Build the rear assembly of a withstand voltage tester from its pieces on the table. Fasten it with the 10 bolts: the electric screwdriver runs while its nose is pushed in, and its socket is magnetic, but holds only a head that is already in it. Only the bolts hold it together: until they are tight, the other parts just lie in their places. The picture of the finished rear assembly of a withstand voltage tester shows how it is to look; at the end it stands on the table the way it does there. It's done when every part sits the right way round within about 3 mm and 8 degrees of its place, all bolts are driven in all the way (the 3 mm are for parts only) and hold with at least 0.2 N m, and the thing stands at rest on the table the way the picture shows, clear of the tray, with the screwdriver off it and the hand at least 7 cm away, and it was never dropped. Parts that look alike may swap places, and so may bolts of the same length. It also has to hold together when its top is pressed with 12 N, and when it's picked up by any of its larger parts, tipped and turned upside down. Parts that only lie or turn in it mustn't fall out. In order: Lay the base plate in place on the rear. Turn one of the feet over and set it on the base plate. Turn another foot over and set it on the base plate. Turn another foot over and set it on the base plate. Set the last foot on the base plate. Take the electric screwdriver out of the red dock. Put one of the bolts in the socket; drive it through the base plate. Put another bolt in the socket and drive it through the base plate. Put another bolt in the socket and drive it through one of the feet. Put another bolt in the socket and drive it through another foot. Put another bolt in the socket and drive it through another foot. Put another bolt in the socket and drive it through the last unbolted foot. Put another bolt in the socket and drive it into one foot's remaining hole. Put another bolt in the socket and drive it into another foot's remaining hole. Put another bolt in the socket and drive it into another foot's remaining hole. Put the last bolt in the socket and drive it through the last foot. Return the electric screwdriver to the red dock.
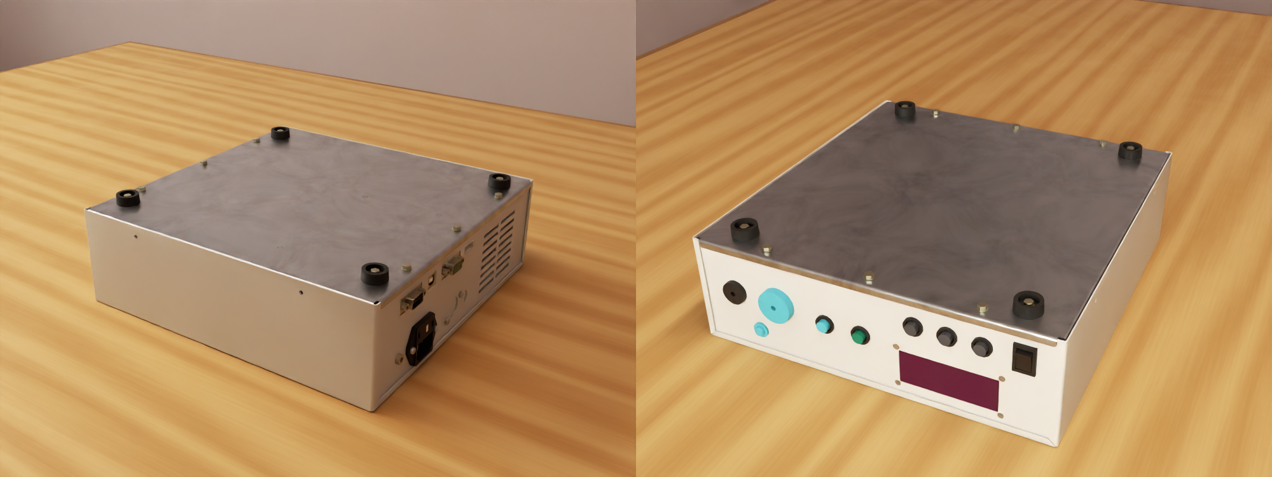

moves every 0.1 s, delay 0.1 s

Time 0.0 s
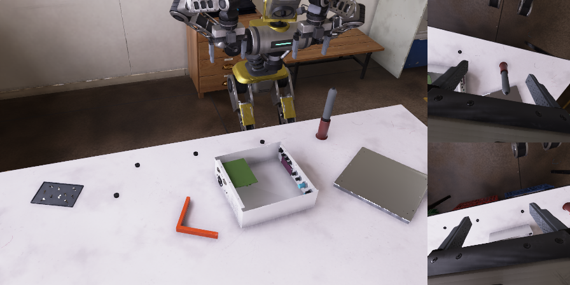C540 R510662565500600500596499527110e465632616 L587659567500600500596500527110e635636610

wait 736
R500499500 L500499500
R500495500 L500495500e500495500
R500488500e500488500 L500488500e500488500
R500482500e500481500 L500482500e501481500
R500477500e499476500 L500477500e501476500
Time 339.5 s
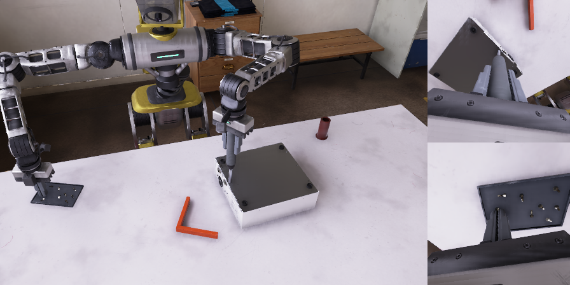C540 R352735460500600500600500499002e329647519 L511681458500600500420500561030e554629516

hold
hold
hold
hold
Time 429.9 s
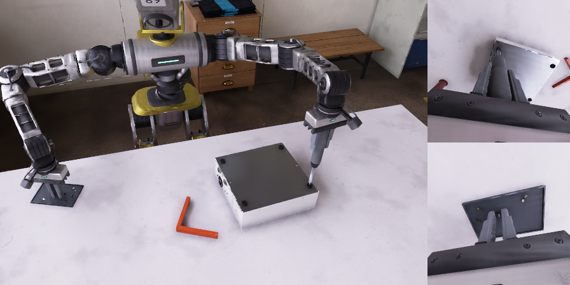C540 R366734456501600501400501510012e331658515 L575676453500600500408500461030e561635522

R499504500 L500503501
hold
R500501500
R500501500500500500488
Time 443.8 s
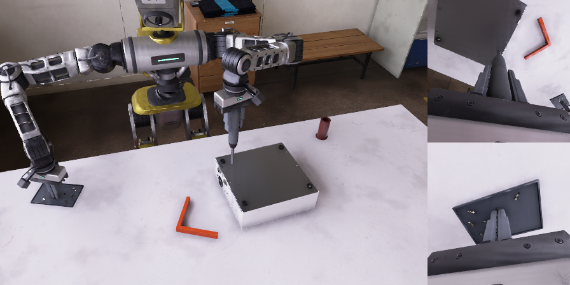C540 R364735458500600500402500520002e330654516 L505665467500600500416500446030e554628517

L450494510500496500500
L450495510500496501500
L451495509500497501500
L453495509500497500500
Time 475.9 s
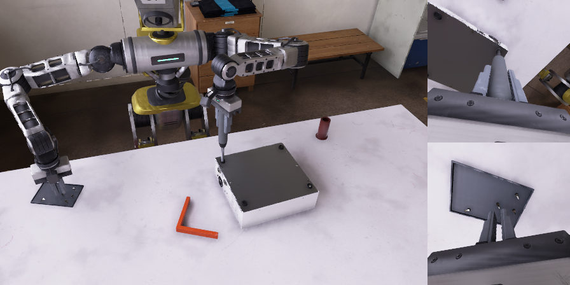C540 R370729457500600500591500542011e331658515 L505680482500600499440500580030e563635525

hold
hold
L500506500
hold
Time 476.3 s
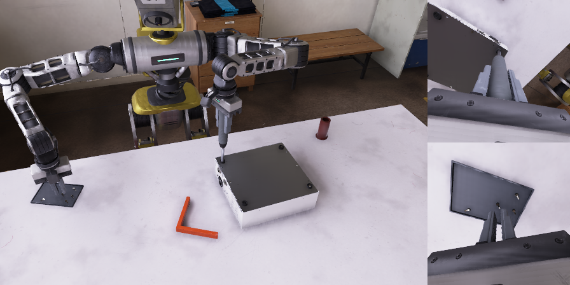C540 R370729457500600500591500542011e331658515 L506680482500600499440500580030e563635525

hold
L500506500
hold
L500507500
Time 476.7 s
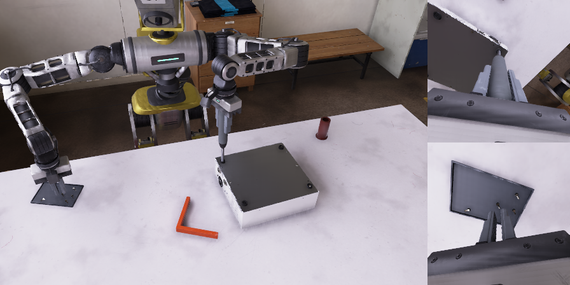C540 R370729457500600500591500542011e331658515 L505680482500600499440500580030e563635525

hold
hold
hold
hold
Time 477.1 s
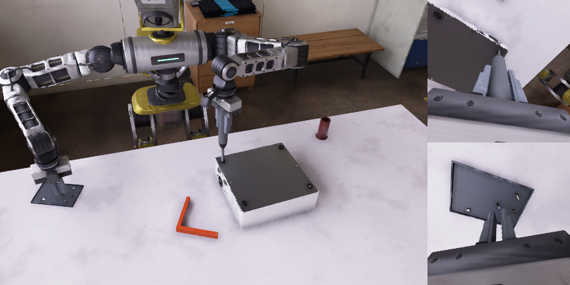C540 R370729457500600500591500542011e331658515 L505680482500600499440500580030e563635525

hold
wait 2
Le497548489
Re500499500
L501506500e500519497
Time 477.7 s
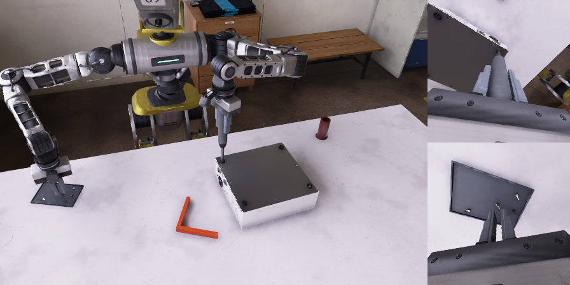C540 R370729457500600500591500542011e330659515 L505680482500600500441500580030e562646522

hold
hold
hold
hold
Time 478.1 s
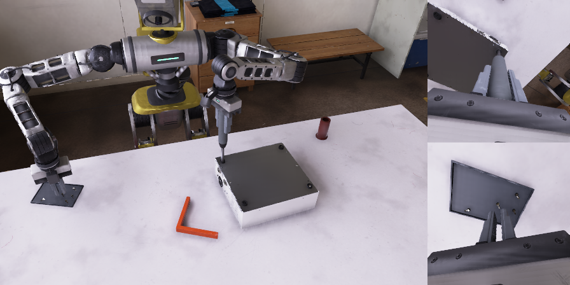C540 R370729457500600500591500542011e331658515 L505680482500600499440500580030e562647522

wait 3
R501503500500498500500 L500505500
R501505500500495500500 L500503500e501495502
R501507500500494500500 L500500500
R501506500500494499500e501498497 L500496500e501493501
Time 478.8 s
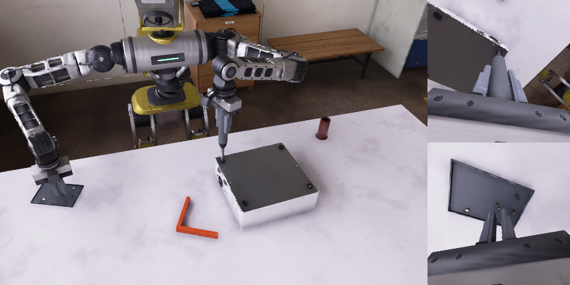C540 R370731457500600500589500546011e331659515 L505680482500600499440500580030e562645522

R501505500500495500500e501492496 L500494500
R500503500500497500500 L500490500e500486502
Re500496498 L499485500e499481503
L499490500
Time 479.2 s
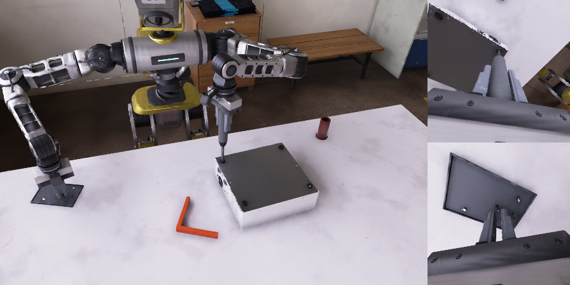C540 R370733457501600501586499551011e331657514 L505676482499600500440500580030e562639523

R500500499
hold
L500499500
hold
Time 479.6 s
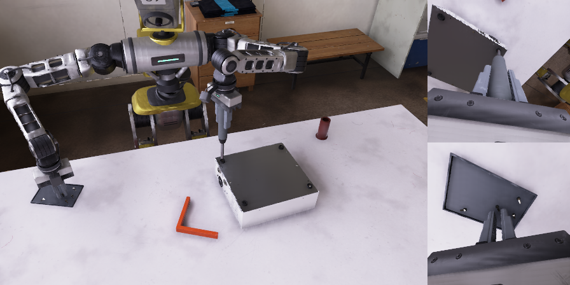C540 R370733457501600501586499551011e331657514 L505675482499600500440500580030e562639523

hold
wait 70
R500500500500500500503
hold
R500500500500500500496
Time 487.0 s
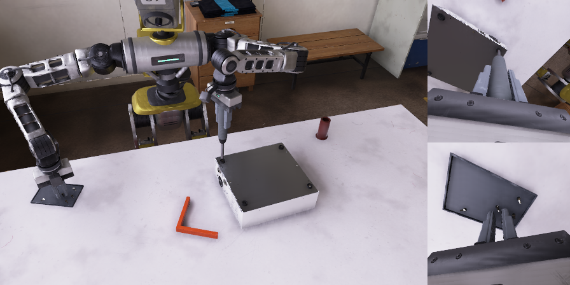C540 R370733457501600501586499551014e331657514 L505675482499600500440500580030e562639523

R500501500500501500500
R500502500500502500500
R500502501500503500500
R500502500500503500500
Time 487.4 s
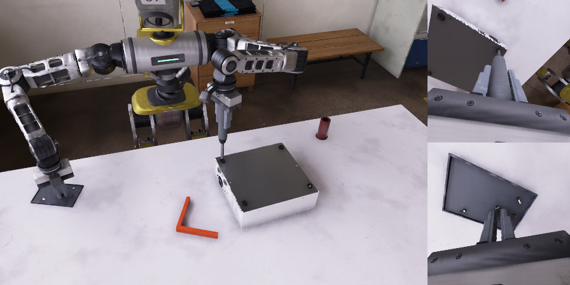C540 R370733457501600501587499549009e331657514 L505675482499600500440500580030e562639523

R500501500500502500500
R500501500500502500500
hold
R500500500
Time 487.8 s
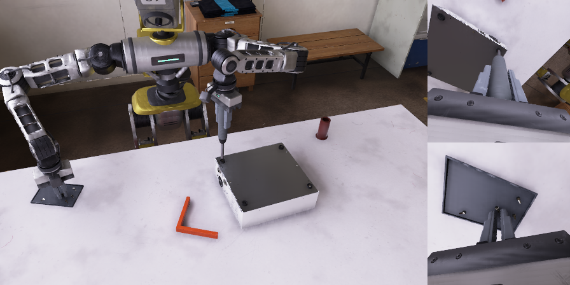C540 R370734457501600501589499546009e331657514 L505675482499600500440500580030e562639523

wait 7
R500501500
R500502500
R500503500
R500503500
R500503501
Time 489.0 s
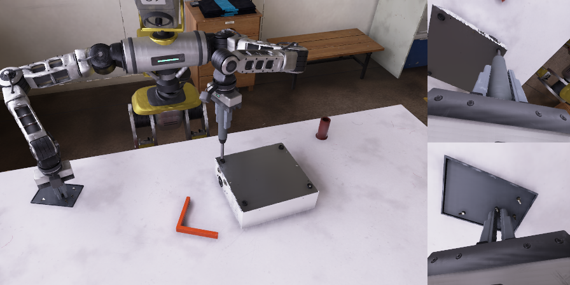C540 R370735457501600501589499546009e331657513 L505675482499600500440500580030e562639523

hold
hold
R499500500500500501491
hold
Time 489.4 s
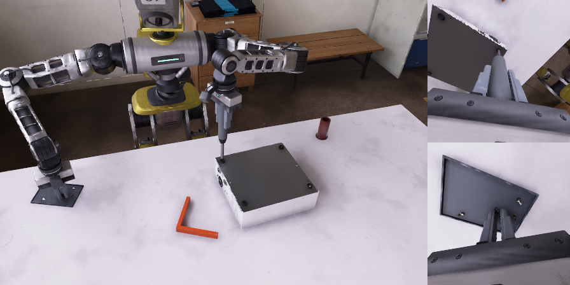C540 R370735457500600500589499546006e331657513 L505675482499600500440500580030e562639523

hold
hold
R501501500
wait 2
R500501500
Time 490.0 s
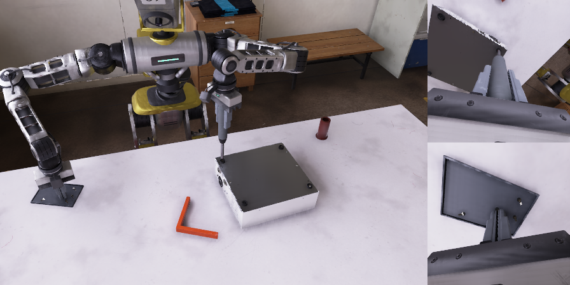C540 R370735457500600500589500546002e331658513 L505675482499600500440500580030e562639523

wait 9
R500500500 L500498500
R500497500 L500496500e500493501
R503494501501502498500 L500494500
R510491503503505496500 L500491500e499488502
R520490505506510493500 L498487500500498500500
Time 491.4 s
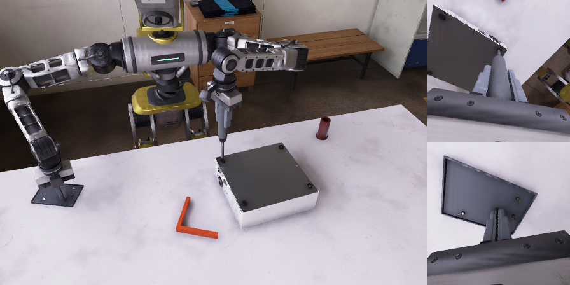C540 R371734458502600502590498544002e331657513 L505673482499600500440500580030e562635523

R534490508511516489500 L492483500500493500500e493480500
R544490510515520486500 L485483500500487500500e488475498
R550489512518522485500 L477485498500479499500
R552487513521523485500 L468489497500471500500
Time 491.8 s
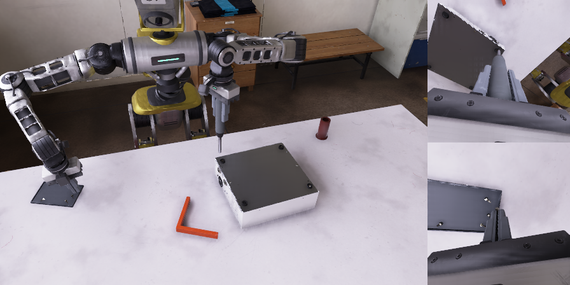C540 R390728462524595520595473513002e334662508 L499666482500600500425500567030e557627522

R552485513523523486500 L460493496500464500500
R553484513524522487500e512511485 L455494496500459500500
R554484513526521488500 L453494497500458500500
R555483513529521489500 L454495497500459500500
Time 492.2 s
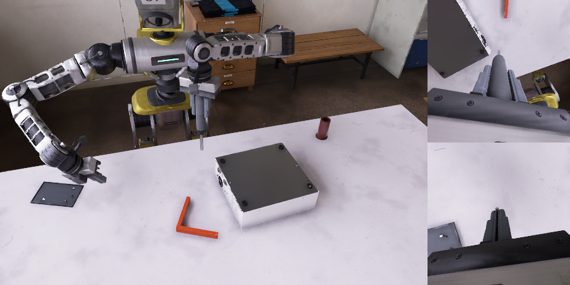C540 R411722468548579537587459473002e340668501 L483664480500600500402500522030e543619513

R553483512530519490500 L455496496500458500500
R550484511530516491500 L456496495499458500500
R549487511531513492500 L461495495499462500500
R548490511531511493500 L468496496500470500500
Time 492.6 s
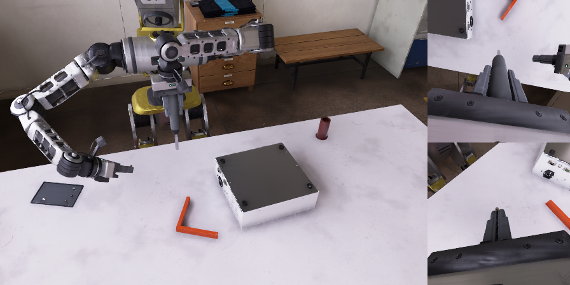C540 R434715473569550552570471435002e348677496 L463662478500600500408500460030e525613509

R545492510528510494500 L477496498500479501500
R538494507524508495500e518518493 L486497499500487501500
R527496505517505496500 L494498499500494500500e492496502
R516498502510503498500
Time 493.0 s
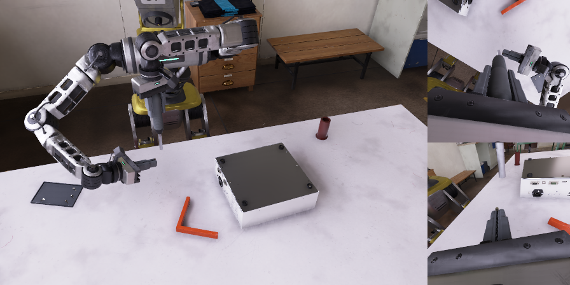C540 R453711477580519557559497419002e357686493 L454661476500600500424500435030e518611509

R507499501
R501500501501500500500 L500499501
hold
hold
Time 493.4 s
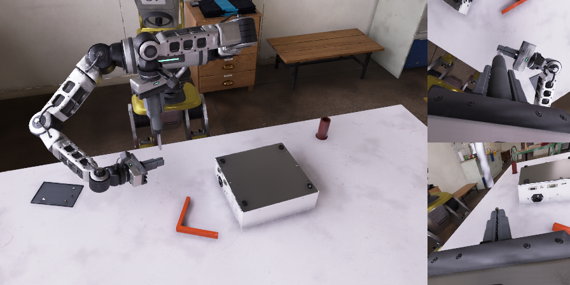C540 R454711477580517557558500419002e358687493 L454661476500600500423500436030e518611509

hold
R500500500
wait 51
R500499500
R500495499
R500490499
R500486499
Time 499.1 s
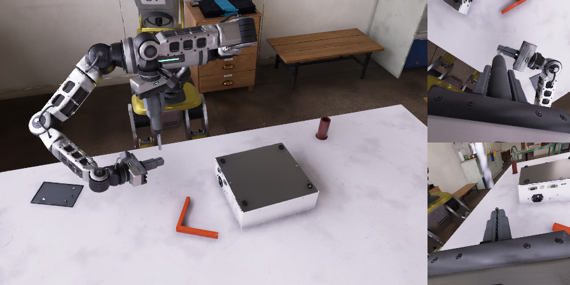C540 R454709477580517557558500419002e357686492 L454661476500600500423500436030e518611509

R500483499
R500484499
R500487499
R499491500
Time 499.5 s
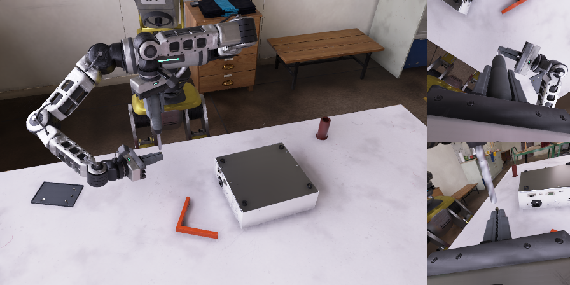C540 R454702477580517557558500419002e356683492 L454661476500600500423500436030e518611509

R499494500
hold
R500498499
hold
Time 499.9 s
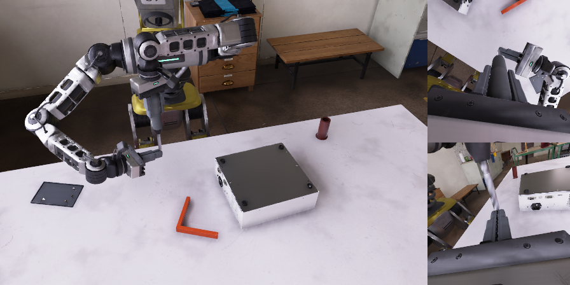C540 R454701476580517557558500419002e356683492 L454661476500600500423500436030e518611509

hold
R500499500
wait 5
R500499501
hold
R500499501
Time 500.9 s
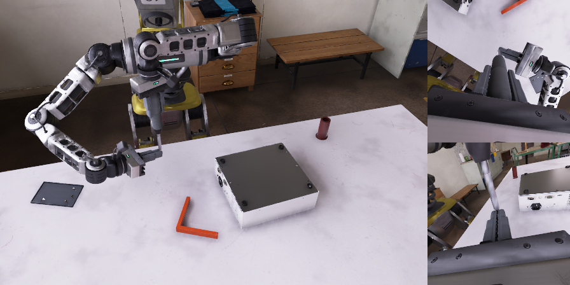C540 R454701477580517557558500419002e356683492 L454661476500600500423500436030e518610509

hold
R501499501
R500499500500500499500
hold
R499499498
hold
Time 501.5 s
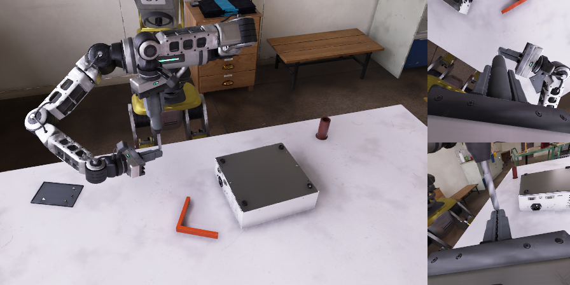C540 R454701477580517557558500419002e356683492 L454661476500600500423500436030e518610509

hold
R500499500
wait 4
L500501501501503500500
L500501501501512500500
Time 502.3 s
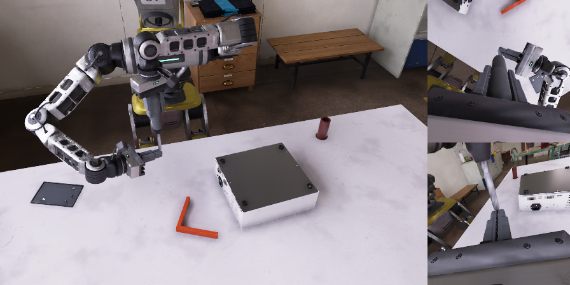C540 R454701476580517557558500419002e356683492 L454661476500600500422500437030e518611509

L501500501500522500500
L501500501501529500500
L501501501501532500500
L500501501501534499500
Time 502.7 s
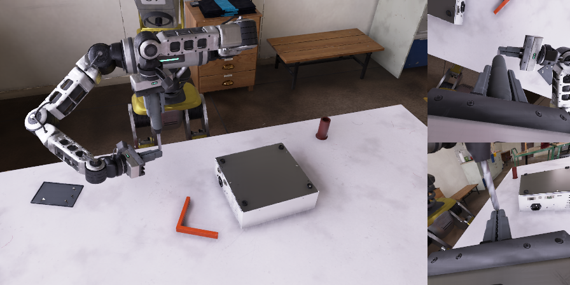C540 R454701476580517557558500419002e356683492 L454661477499600500404499473030e519613508

L501501501501534499500
L501501501501534500500
L501501501501533500500
L501501501501529499500
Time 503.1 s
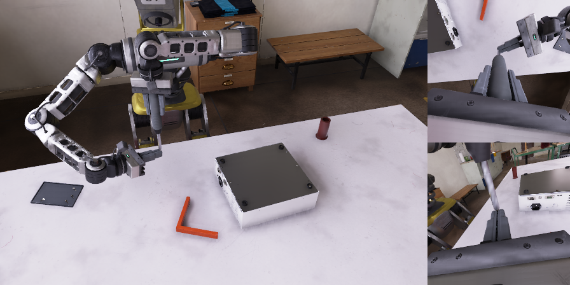C540 R454701477580517557558500419001e356683492 L454661477499600500402499518030e520617506

L500500501501522499500
L500500501501511499500
hold
hold
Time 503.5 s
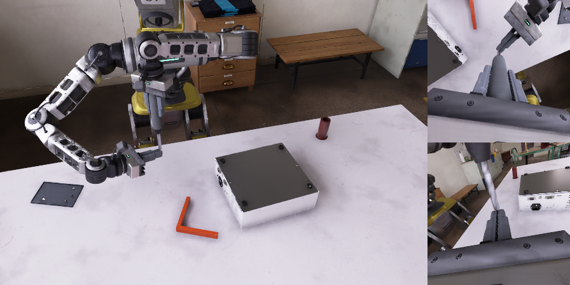C540 R454701477580517557558500419002e356683492 L454661477499600499410500543030e520618505

hold
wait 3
L501500501501493499500
L500500501501484499500
L500500501501475499500
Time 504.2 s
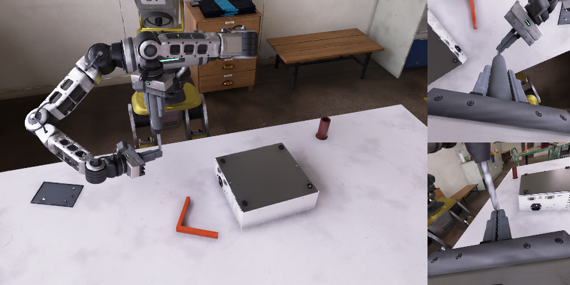C540 R454701477580517557558500419001e356683492 L454661477500600499405500532030e520617506

L500500501501469500500
L501500501501467500500
L501500501501466500500
L500500501501466499500
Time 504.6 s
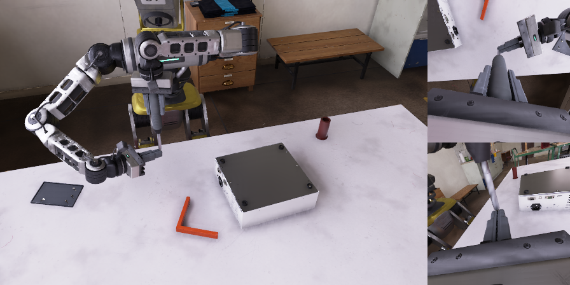C540 R454701476580517557558500419001e356683492 L454661477499600499400499490030e520614507

L500500501501466499500
L500500500501469499500
L501500500501473500500
L501500501501482500500
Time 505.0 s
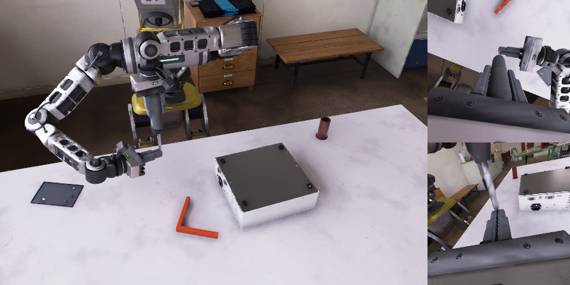C540 R454701476580517557558500419002e356683492 L454661477500600499417499444030e519611509

L500500501501493499500
hold
hold
L501500501501500500500
